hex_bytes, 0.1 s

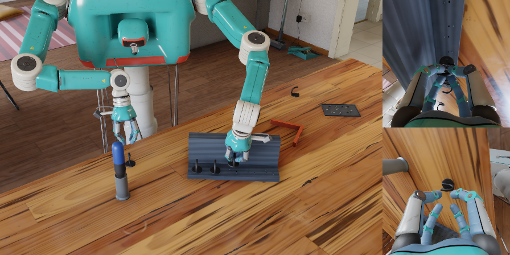R -224 853 1250, 9 95 -29, 49 21 85, 27, tips 0 -20 123, 20 0 123, 0 20 123, -20 0 123. L 141 848 1147, -9 95 30, 66 28 -69, 10, tips 0 13 122, 14 0 123, 0 -10 122, -10 0 123. Base. Camera 1702, 0 54 84, 100 0 0

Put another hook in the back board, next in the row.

8018058098068017FEC9C80080080080080080080080080080080080080B80285C800800800FFF800800800800800800800800800800800800800800800
